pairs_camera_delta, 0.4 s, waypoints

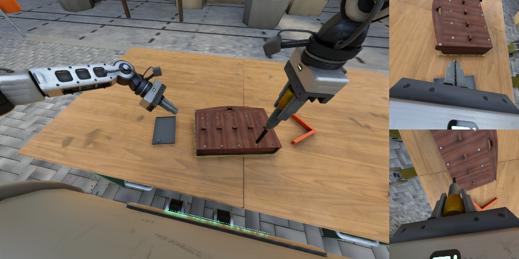R 219 -51 325, 0 57 82, 14 -81 57, 34. L -80 -76 518, 72 51 47, -20 80 -57, 2. Base. Head 11 55. Camera 1243, 0 -58 -82

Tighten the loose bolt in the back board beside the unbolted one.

R: position x=+0 y=-69 z=+17 rotation rx=-0.2 ry=+1.0 rz=+1.6 grip=-9 | L: position x=+0 y=+0 z=+0 grip=-2
